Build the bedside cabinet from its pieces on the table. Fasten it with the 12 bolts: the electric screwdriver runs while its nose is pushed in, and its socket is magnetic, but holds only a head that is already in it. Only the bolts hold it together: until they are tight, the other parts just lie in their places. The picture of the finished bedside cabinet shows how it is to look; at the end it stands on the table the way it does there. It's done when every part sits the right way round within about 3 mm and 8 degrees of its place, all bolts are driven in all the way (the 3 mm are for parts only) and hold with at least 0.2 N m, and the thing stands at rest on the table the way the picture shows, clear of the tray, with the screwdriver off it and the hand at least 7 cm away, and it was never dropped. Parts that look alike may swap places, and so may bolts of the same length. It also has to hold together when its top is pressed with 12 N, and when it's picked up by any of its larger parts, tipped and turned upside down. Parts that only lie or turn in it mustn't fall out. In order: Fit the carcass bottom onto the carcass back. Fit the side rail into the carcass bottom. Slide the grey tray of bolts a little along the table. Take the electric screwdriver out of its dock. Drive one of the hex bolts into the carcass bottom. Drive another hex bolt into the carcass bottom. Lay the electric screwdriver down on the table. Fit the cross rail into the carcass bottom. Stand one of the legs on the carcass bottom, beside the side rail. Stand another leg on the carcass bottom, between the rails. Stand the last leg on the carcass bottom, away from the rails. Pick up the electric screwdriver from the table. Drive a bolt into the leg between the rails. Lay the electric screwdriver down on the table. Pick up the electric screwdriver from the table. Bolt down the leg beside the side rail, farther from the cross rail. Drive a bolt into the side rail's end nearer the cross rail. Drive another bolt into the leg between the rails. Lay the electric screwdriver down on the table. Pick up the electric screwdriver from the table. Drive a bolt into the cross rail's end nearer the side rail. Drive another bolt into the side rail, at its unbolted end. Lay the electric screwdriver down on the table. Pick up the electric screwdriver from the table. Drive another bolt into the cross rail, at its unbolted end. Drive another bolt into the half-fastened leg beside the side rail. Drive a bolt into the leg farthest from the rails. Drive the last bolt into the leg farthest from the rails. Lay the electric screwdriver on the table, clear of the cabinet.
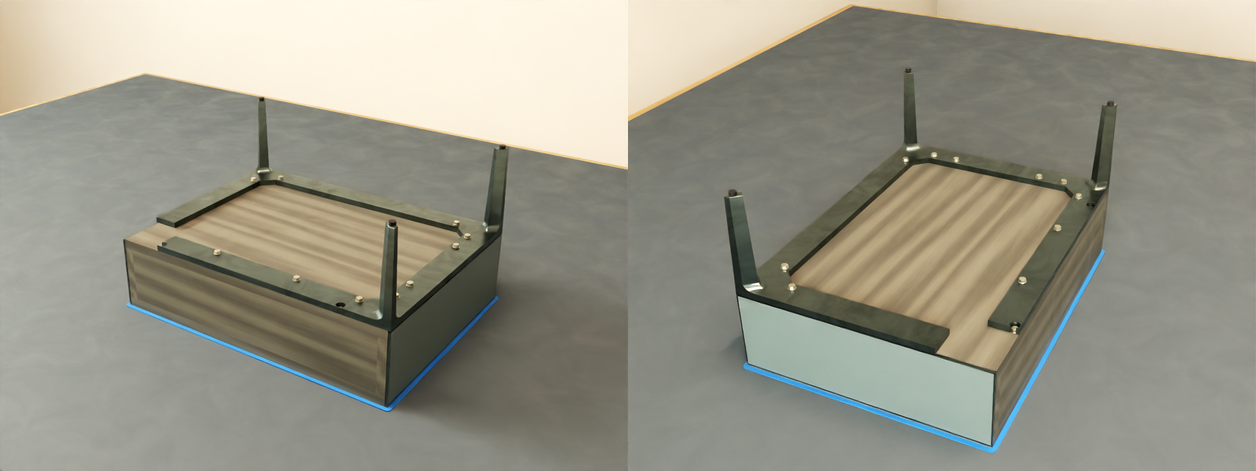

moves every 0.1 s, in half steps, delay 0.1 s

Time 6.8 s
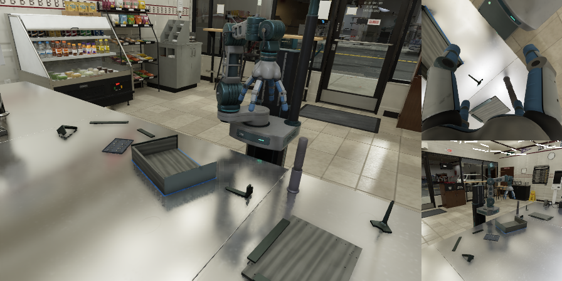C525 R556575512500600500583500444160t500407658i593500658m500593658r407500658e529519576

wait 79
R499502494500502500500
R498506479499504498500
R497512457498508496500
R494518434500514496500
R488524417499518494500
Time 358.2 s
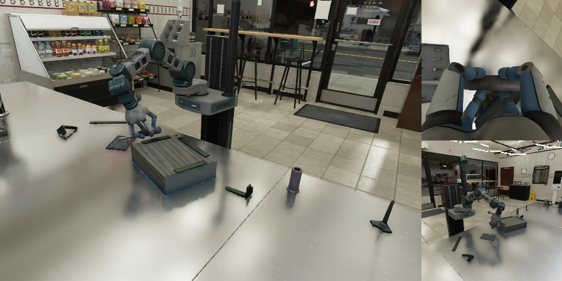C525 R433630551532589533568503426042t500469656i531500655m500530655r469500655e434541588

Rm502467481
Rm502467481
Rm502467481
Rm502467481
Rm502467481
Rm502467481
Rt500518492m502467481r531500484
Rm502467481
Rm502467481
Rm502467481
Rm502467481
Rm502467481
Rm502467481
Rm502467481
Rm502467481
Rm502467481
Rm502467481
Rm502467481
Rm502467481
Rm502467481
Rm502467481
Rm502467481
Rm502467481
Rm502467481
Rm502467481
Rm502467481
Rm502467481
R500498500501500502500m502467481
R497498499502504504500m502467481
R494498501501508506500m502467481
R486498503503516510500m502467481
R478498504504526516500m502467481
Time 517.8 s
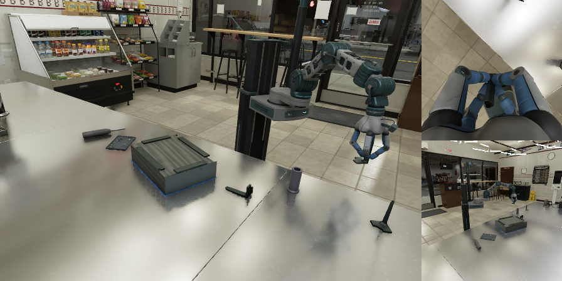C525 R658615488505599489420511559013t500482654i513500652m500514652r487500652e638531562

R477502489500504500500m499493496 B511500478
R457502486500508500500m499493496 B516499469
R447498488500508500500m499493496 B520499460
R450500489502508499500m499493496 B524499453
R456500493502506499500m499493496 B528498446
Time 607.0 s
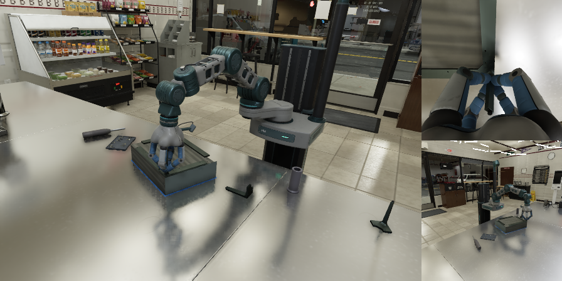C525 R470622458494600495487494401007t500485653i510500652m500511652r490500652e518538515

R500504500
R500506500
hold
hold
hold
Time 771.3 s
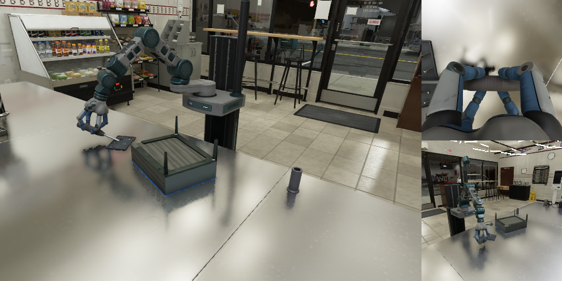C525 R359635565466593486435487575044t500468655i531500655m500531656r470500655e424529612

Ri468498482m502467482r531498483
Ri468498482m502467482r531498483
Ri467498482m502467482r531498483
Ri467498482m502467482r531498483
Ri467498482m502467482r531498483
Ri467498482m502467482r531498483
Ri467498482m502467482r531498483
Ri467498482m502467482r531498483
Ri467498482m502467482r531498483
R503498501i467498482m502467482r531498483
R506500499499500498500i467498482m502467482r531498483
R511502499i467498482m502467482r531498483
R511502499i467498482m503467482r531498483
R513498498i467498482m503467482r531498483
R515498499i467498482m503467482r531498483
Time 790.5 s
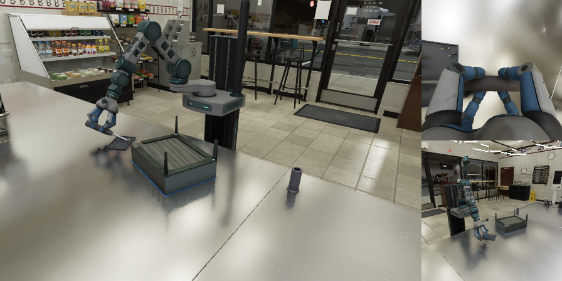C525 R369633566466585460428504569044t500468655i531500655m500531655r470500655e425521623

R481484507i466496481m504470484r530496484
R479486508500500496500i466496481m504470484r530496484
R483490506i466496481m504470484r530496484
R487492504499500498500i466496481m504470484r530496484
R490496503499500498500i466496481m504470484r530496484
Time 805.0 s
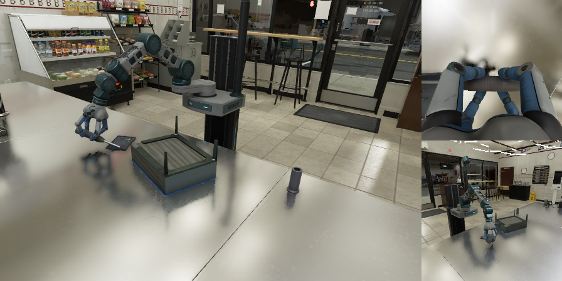C525 R366636548467593486434488574043t500468655i531500655m500531655r470500655e428535601

R500500500i467495481m504471485r529495485
Ri467495481m504471485r529495485
Ri467495481m504471485r529495485
Ri467495481m504471485r529495485
Ri467495481m504471485r529495485
Ri467495481m504471485r529495485
Ri467495481m504471485r529495485
Ri467495481m504471485r529495485
Ri467495481m504471485r528494485
Ri467495481m504471485r528494485
R504498500i467495481m504471485r528494485
R509498500i467495481m504471485r528494485
R508498498i467495481m504471485r528494485
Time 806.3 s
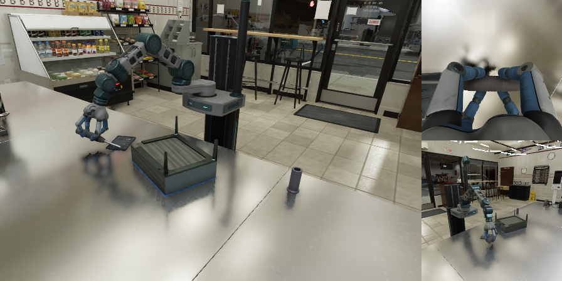C525 R366636548467593486434488574043t500468655i531500655m500531655r470500655e428535601

R508498498i467495481m504471485r528494485
R508496498501500502500i467495481m504471485r528494485
R509492500501500506500i467495481m504471485r528494485
R506494499i467495481m504471485r528494485
R504496498i467495481m504471485r528494485
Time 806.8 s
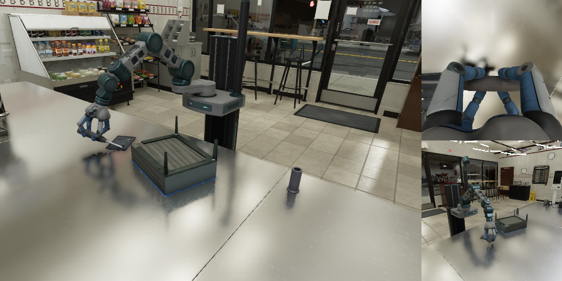C525 R368635547465593486434486574043t500468655i531500655m500531655r470500655e430533600

Ri467495481m505471485r528494485
Ri467495481m505471485r528494485
Ri467495481m505471485r528494485
Ri467495481m505471485r528494485
Ri467495481m505471485r528494485
Ri467495481m505471485r528494485
Ri467495481m505472485r528494485
Ri467495481m505472485r528494485
Ri467495481m505472485r528494485
Ri467495481m505472485r528494485
Ri467495481m505472485r528494485
Ri467495481m505472485r528494485
Ri467495481m505472485r528494485
R501498497500498500500i467495481m505472485r528494485
R502498495i467495481m505472485r528494485
Rt501520491i467495481m505472485r528494485
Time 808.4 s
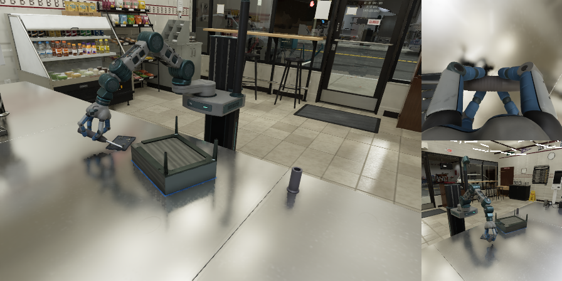C525 R368635547465593486434486574043t500468655i531500655m500531655r470500655e430533600

Ri467495481m505472485r528494485
Ri467495481m505472485r528494485
Ri467495481m505472485r528494485
Ri467495481m505472485r528494485
Ri467495481m505472485r528494485
Ri467495481m505472485r528494485
Ri467495481m505472485r528494485
Ri467495481m505472485r528494485
Ri467494481m505472485r528494485
Ri467494481m505472485r528494485
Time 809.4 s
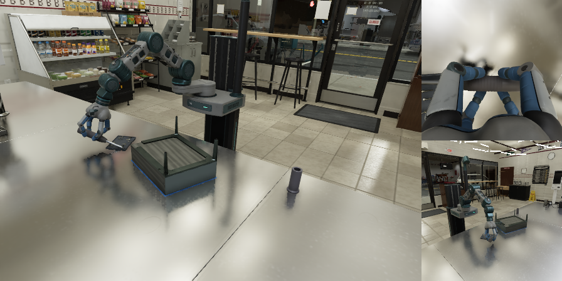C525 R368635546465593486434486574043t500468655i531500655m500531655r470500655e430533600

Ri467494481m505472485r528494485
Ri467494481m505472485r528494485
Ri467494481m505472485r528494485
Ri467494481m505472485r528494485
R502498499503500501500i467494481m505472485r528494485
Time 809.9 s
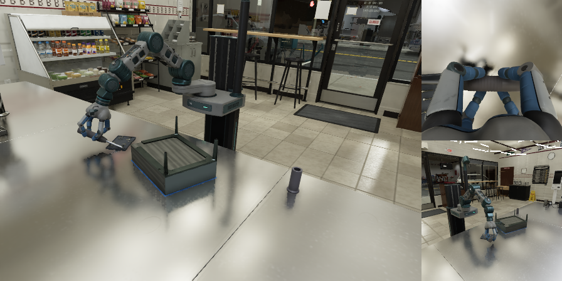C525 R368635546465593486434486574043t500468655i531500655m500531655r470500655e430533600

R502496499507502501500i467494481m505472485r528494485
R503496496512504501500i466494481m505472486r528494486
R503498496515506499500i467494481m505472486r528494486
R503498496515506499500i467494481m505472485r528494485
R504498498515506499500i467494481m505472486r528494485
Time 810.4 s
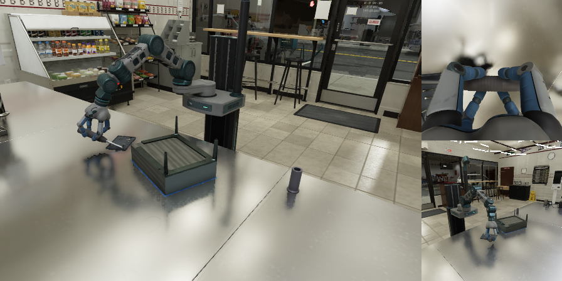C525 R369635546465594495436480574043t500468655i531500655m500531655r470500655e432536596

R504498498513504500500i466494480m505472485r528494485
Ri467494480m505472485r528494485
Ri467494481m505472485r528494485
Ri467494481m505472485r528494485
Rt501519492i467494482m505472486r528494486
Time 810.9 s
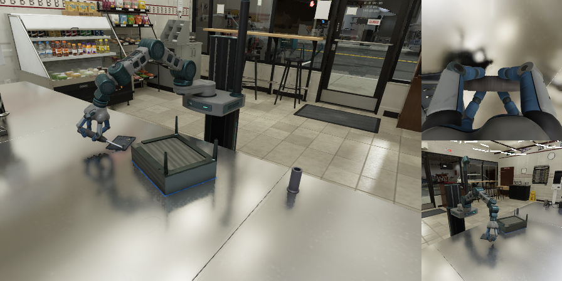C525 R369634546465594503438475574043t500468655i531500655m500531655r470500655e433541592

Ri467494481m505472485r528494485
Rt501520491i468494482m505472486r528494485
Ri468494482m505472486r528494485
Ri467494481m505472485r528494485
Ri467494481m505472485r528494485
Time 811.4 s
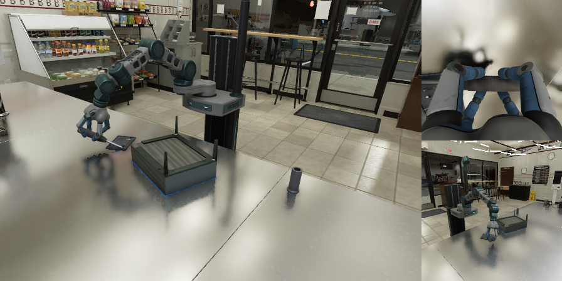C525 R369634546465594503438475574043t500468655i531500655m500531655r470500655e433541592

Ri467494481m505472485r528494485
Ri467494482m505472486r528494485
Ri467494482m505472486r528494485
R503500501496498500500i467494481m505472485r528494485
R501498502487496500500i467494481m505472485r528494485
R501498502482494500500i468494482m505472486r528494485
R501498502480494501500i468494482m505472486r528494485
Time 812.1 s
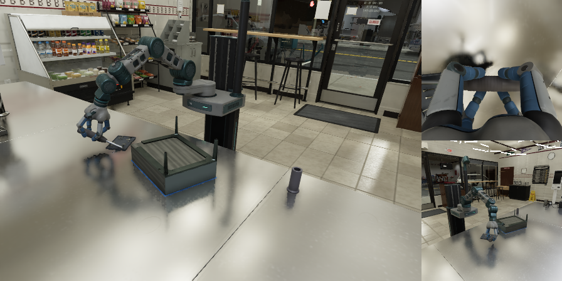C525 R369634546465594497437479574043t500468655i531500655m500531655r470500655e432538594

R501500502480492501500t501519492i468494482m505472486r528494485
R502500504480492501500i467494481m505472486r528494485e484480539
R504498503485494501500i467494481m505472486r528494485
R504498503493498499500i467494482m505472486r528494486
Ri467494482m505472486r528494486
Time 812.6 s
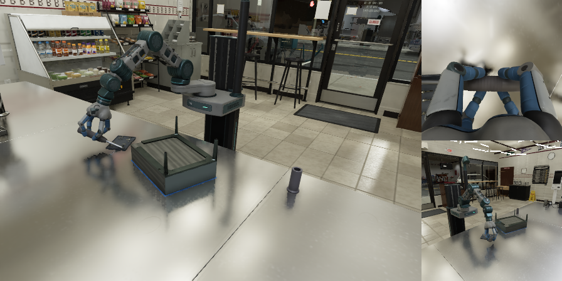C525 R369635546464591480433490573043t500468655i531500655m500531655r470500655e429532603

Rt501520491i468494482m505472486r528494485
Ri468494482m505472486r528494485
R502498499t501519492i467494481m505472486r528494485
Ri467494481m505472486r528494485
Rt501520491i468494482m505472486r528494485
Ri468494482m505472486r528494485
Ri467494481m505472485r528494485
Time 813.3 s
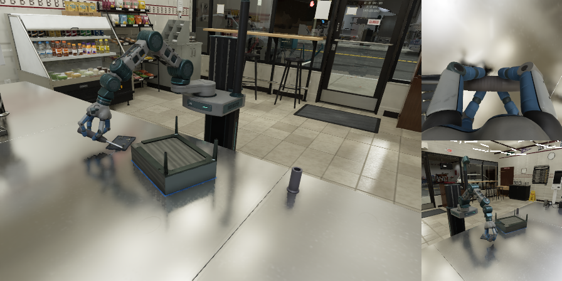C525 R369635546465591480433490573043t500468655i531500655m500531655r470500655e429532603

Ri467494481m505472485r528494485
Ri468494482m505472486r528494486
Ri468494482m505472486r528494485
R501498502i467494482m505472486r528494485
Ri467494481m505472485r528494485
R502500504496498500500t501519492i467494481m505472486r528494485
R500500504487494502500i467494481m505472486r528494485
R500498504483492502500t501518492i467494481m505472486r528494485
R500500504480492501500t501519492i467494482m505472486r528494486
R500500504480492501500i468494482m505472486r528494486
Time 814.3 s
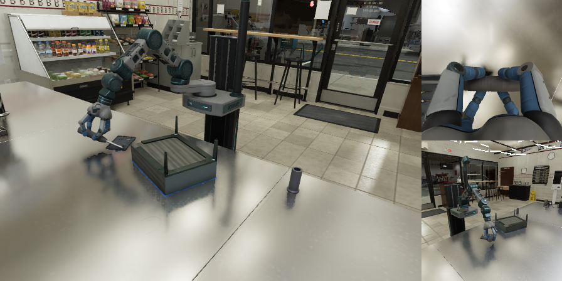C525 R369635546465589472430495572043t500468655i531500655m500531655r470500655e428530607

R500498504482494500500i468494482m505472486r528494486
R499498503487496500500t501520491i467494481m505472485r528494485
Ri468494482m505472486r528494485
R500498500498498501500i468494482m505472486r528494485
Ri467494481m505472486r528494485
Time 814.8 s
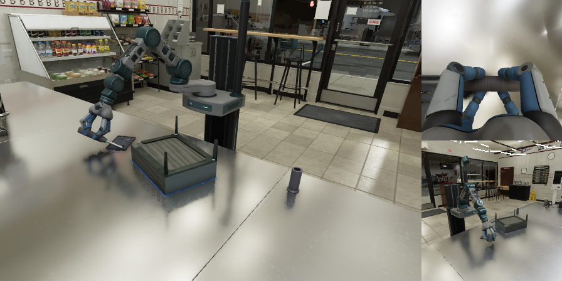C525 R369635547466585459427504568043t500468655i531500655m500531655r470500655e425529612

Ri467494481m505472486r528494485
Ri467494481m505472485r528494485
Ri468494482m505472486r528494485
Ri468494482m505472486r528494485
Ri467494482m505472486r528494485
Ri467494481m505472486r528494485
Ri467494481m505472486r528494485
Ri468494482m505472486r528494485
Ri468494482m505472486r528494485
R501498502i468494482m505472486r528494485
R500498504500502500500i467494482m505472486r528494485
R501498506498502501500i467494481m505472486r528494485
R503500505491498500500i468494482m505472486r528494485
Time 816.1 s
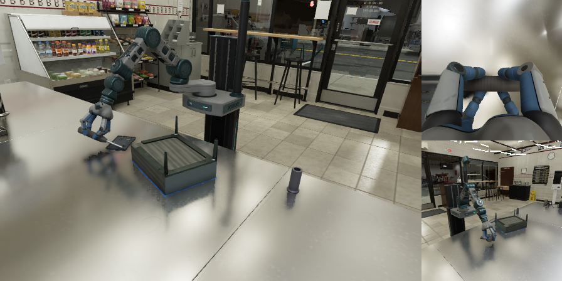C525 R369635547466584459427503569043t500468655i531500655m500531655r470500655e425529612

R502500504485494501500i468494482m505472486r528494485
R499500503480494501500t501519492i467494482m505472486r528494485
R499500503480494501500i467494481m505472486r528494485
R499500503480492501500i468494482m505472486r528494485
R499500503483492502500i468494482m505472486r528494485
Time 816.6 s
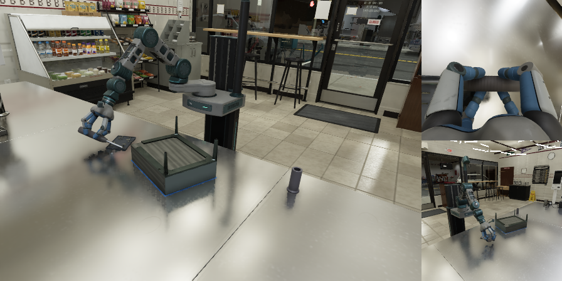C525 R369635547467577445424513564043t500468655i531500655m500531655r470500655e422529617

Rt501520491i468494482m505472486r528494485
Ri467494481m505472485r528494485
R502498499498500501500t501519492i467494481m505472486r528494485
Ri467494481m505472486r528494485
Ri468494482m505472486r528494485
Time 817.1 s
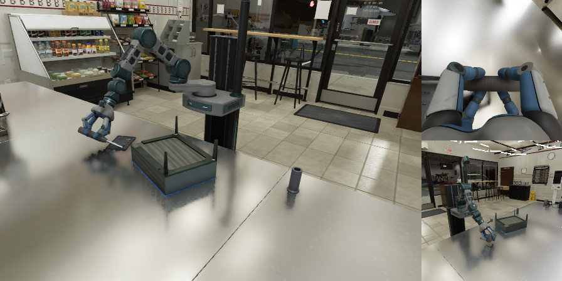C525 R369635547468573440422516561043t500468655i531500655m500531655r470500655e419530619

Ri468494482m505472486r528494485
Ri467494482m505472486r528494486
Ri467494481m505472486r528494485
Ri467494481m505472486r528494485
Rt501520491i468494482m505472486r528494485
Ri468494482m505472486r528494485
Rt501519492i467494482m505472486r528494485
Ri467494481m505472486r528494485
Ri468494482m505472486r528494485
R502498504t501520491i468494482m505472486r528494485
Ri468494482m505472486r528494485
R502498504494498501500t501519492i467494481m505472486r528494485
R500498504487494502500i467494481m505472486r528494485
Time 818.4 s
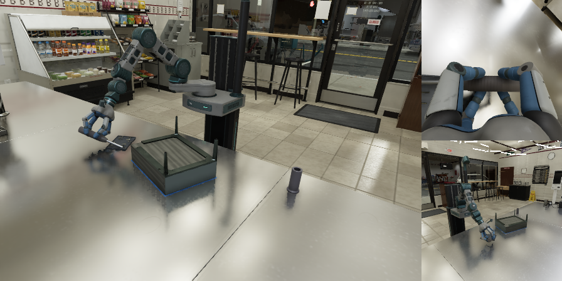C525 R369635547468573439422516561043t500469655i531500655m500531655r470500655e419530620

R500500504483492502500i468494482m505472486r528494485
R500500504480492501500i468494482m505472486r528494485
R501500502480492501500i467494482m505472486r528494485
R499500503480492501500t501520491i468494482m505472486r528494485
R499500503487496502500i468494482m505472486r528494485
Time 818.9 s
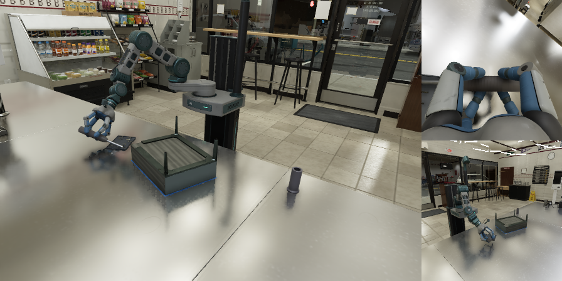C525 R369635548472560425418525551043t500469655i531500655m500531655r470500655e411536626

R501500502494498501500i468494482m505472486r528494485
R502498499t501519492i467494481m505472486r528494485
Ri467494481m505472486r528494485
Ri468494482m505472486r528494485
Rt501520491i468494482m505472486r528494485
Ri468494482m505472486r528494485
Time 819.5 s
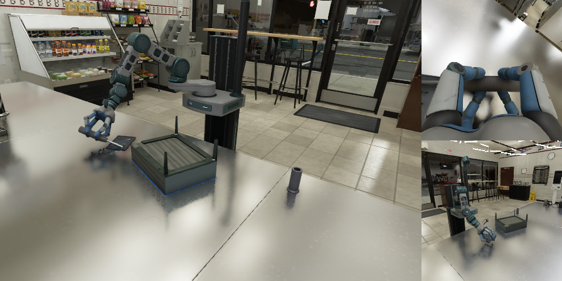C525 R369635548473558423417527549043t500469655i530500655m500531655r470500655e410537627

Ri468494482m505472486r528494485
Rt501519492i467494482m505472486r528494485
Ri468494482m505472486r528494485
Rt501520491i468494482m505472486r528494485
Ri468494482m505472486r528494485
R501498502i468494482m505472486r528494485
R502500504i468494482m505472486r528494485
R502500504502502499500t501519492i468494482m505472486r528494485
R502500504506504499500i467494481m505472486r528494485
R503498501513504500500i468494482m505472486r528494485
R502498499518504500500i467494482m505472486r528494485
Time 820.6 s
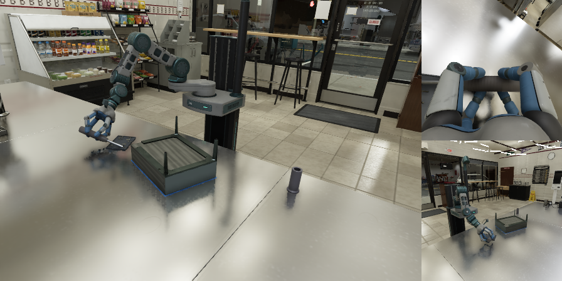C525 R369635549472560425418526551043t500469655i530500655m500531655r470500655e411536626

R500498500518506500500i467494481m505472486r528494485
R500498500517506498500i467494481m505472486r528494485
R500496500517506498500i468494482m505472486r528494485
R502496499516506501500t501520491i468494482m505472486r528494485
R502496499516506501500i468494482m505472486r528494485
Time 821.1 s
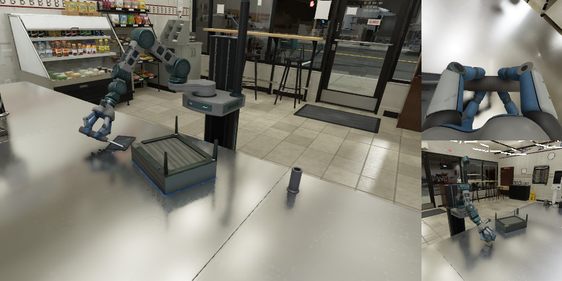C525 R369635549470571436421519559043t500469655i530500655m500531655r470500655e417531622

Rt501519492i467494481m505472486r528494485
R500498500503502501500i468494482m505472486r528494485
Ri468494482m505472486r528494485
Ri468494482m505472486r528494485
Rt501520491i468494482m505472486r528494485
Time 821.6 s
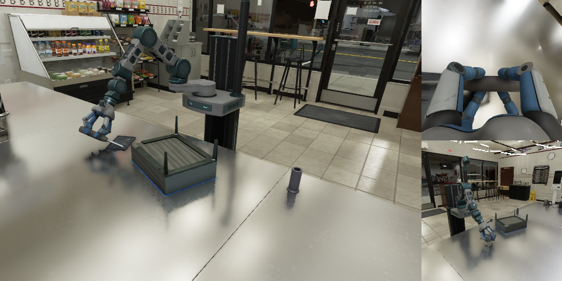C525 R369635549468575442423515562043t500469655i530500655m500531655r470500655e420529619

Ri468494482m505472486r528494485
Rt501519492i468494482m505472486r528494485
Ri468494482m505472486r528494485
Ri468494483m505472486r528494485
Rt501520491i468494482m505472486r528494485
Ri468494482m505472486r528494485
Ri468494482m505472486r528494485
Rt501519492i468494482m505472486r528494485
Ri468494482m505472486r528494485
Ri468494482m505472486r528494485
R497494499i468494482m505472486r528494485
R494490501i468494482m505472486r528494485
R491486504502500499500t501520491i468494483m505472486r528494485
R488484508501500497500i468494483m505472486r528494485
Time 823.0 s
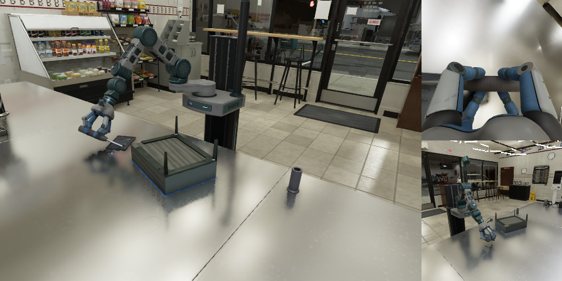C525 R368634549468575443423514562043t500469655i530500655m500531655r470500655e420529620

R484482508i468494483m505472486r528494485
R480484510498500496500i469494483m505472486r528494485
R481488512500500496500i469494483m505472486r528494485
R483492511500500496500i469494483m505472486r528494485
R488494508i468494483m505472486r528494485
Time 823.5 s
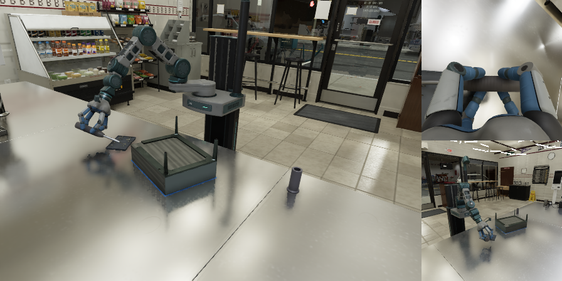C525 R364631551470576443423517562043t500469655i530500655m500531655r470500655e418528623

R494494505499500498500i468494483m505472486r528494485
Ri469494483m505472486r528494485
Ri469494483m505472486r528494485
Ri469494483m505472486r528494485
Ri468494483m505472486r528494485
Ri468494483m505472486r528494485
Ri469494483m505472486r528494485
Ri469494483m505472486r528494485
Ri469494483m505472486r528494485
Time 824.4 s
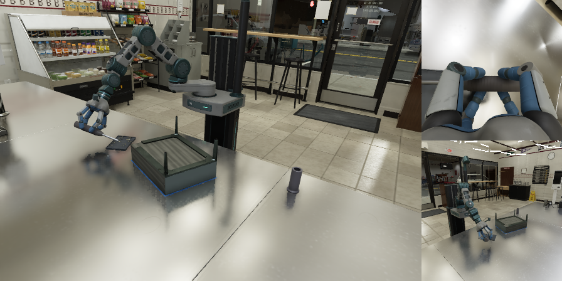C525 R362630552471576442424518562043t500469655i530500655m500531655r470500655e417528624

Ri468494483m505472486r528494485
Ri468494483m505472486r528494485
Ri469494483m505472486r528494485
Ri469494483m505472486r528494485
Ri469494483m505472486r528494485
Ri468494483m505472486r528494485
Ri468494483m505472486r528494485
Ri469494483m504472486r528494485
Ri469494483m504472486r529494485
Ri469494483m504472486r529494485
Ri469494483m504472486r528494485
Ri469494483m504472486r528494485
Ri468494483m504472486r529494485
Ri468494483m504472486r529494485
Ri469494483m504472486r529494485
Ri469494483m504472486r529494485
Ri469494483m504472486r529494485
Ri469494483m504472486r529494485
Ri469494483m504472486r529494485
Ri469494483m504472486r529494485
Ri469494483m504472486r529494485
Ri469494483m504472486r529494485
Ri469494483m504472486r529494485
Ri469494483m504472486r529494485
Ri469494483m504472486r529494485
Ri469494483m504472486r529494485
R504492496500498500500i469494483m504472486r529494485
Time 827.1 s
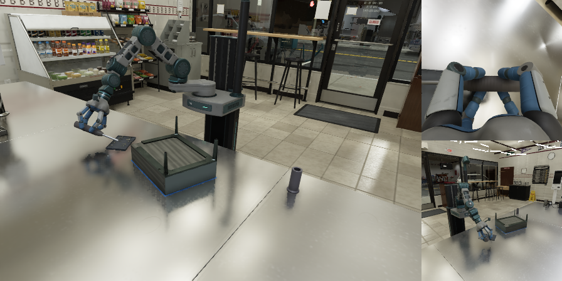C525 R362630552471576442424518562043t500469655i530500655m500531655r470500655e417528624

R509484491498496501500i469494483m504472486r529494485
R522472482497494504500i469494483m504472486r529494485
R535460476496492506500i469494483m504472486r529494485
R546444466494488510500i469494483m504472486r529494485
R553436463492484511500i469494483m504472486r529494485
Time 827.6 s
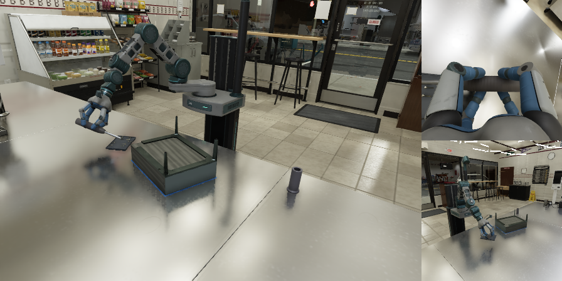C525 R369621547471573438419515556043t500469655i530500655m500531655r470500655e423523624

R558432460493482513500i469494483m504472486r529494485
R560432459491482513500i469494483m504472486r529494485
R565434456492480515500i469494483m504472486r529494485
R567436455492480515500i469494483m504472486r529494485
R570440452490482516500i469494483m504472486r529494485
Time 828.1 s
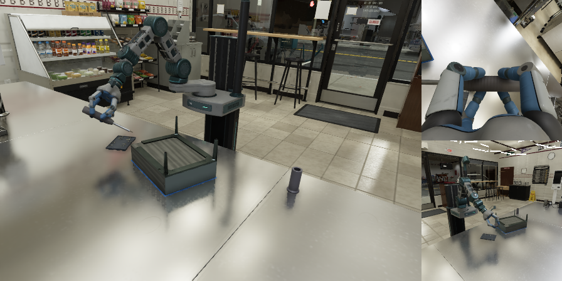C525 R386604535473564428409507540043t500469655i530500655m500531655r470500655e435515626

R569442450488482517500i469494483m504472486r529494485
R571444449489482519500i469494483m504472486r529494485
R570446447489482519500i469494483m504472486r529494485
R572448447489482519500i469494483m504472486r529494485
R571452445489482519500i469494483m504472486r529494485
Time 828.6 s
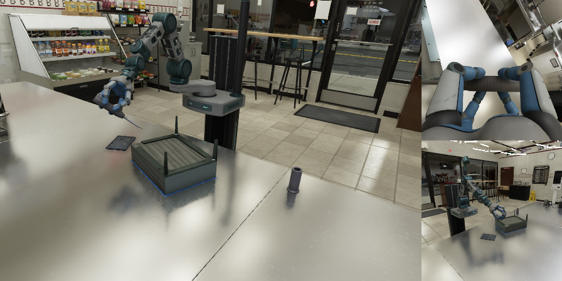C525 R405589520476552418403494524043t500469655i530500655m500531655r470500655e445511625

R573458446488482521500i469494483m504472486r529494485
R577464444487482522500i469494483m504472486r529494485e527500482
R582470444487484524500i469494483m504472486r529494485
R583474443487484524500i469494483m504472486r529494485
R589480440487484524500i469494483m504472486r529494485
